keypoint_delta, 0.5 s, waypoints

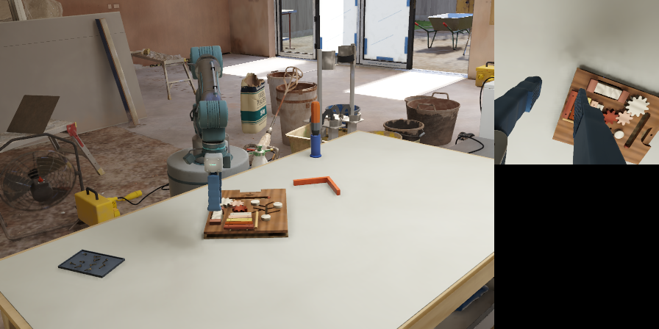R -118 598 1387, -4 100 -3, 0 3 100, 58. Base. Camera 713, -2 34 94, 100 5 0

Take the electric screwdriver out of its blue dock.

R554358588484487468453502473 B500500500
